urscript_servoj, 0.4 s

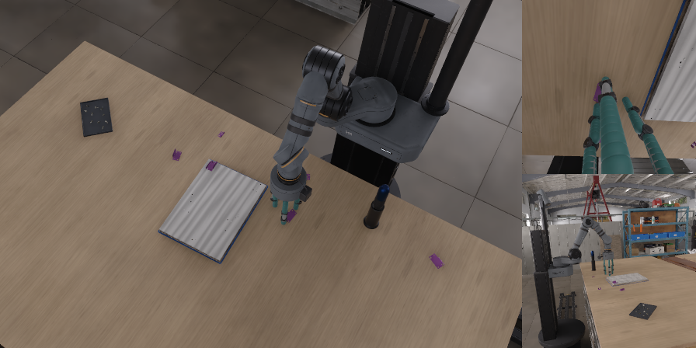R joints 37 -42 20 125 -11 41 -60, 477 -71 17, 0 0 -100, 81 -58 0, 58. Torso joints 606. Base. Camera 1207 264 1475, -46 -27 -84, -52 85 2
servoj([0.6450, -0.7246, 0.3459, 2.1799, -0.1873, 0.7206, -1.0537])
rq_move(140)
set_torso([0.606])
set_base([0.000, 0.000, 0.0000])

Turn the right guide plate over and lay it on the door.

servoj([0.6461, -0.7242, 0.3453, 2.1798, -0.1874, 0.7215, -1.0558])
rq_move(160)
